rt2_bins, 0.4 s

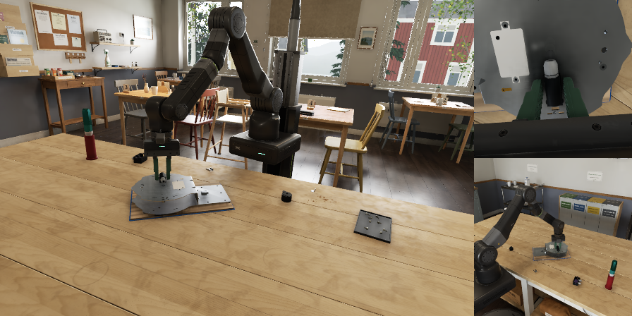R 648 -64 834, 7 6 -100, 77 -64 2, 26. Base. Camera 1258 608 1227, -80 -50 -34, -55 84 5

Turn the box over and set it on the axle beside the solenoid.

0 123 118 142 128 128 131 195 128 128 128
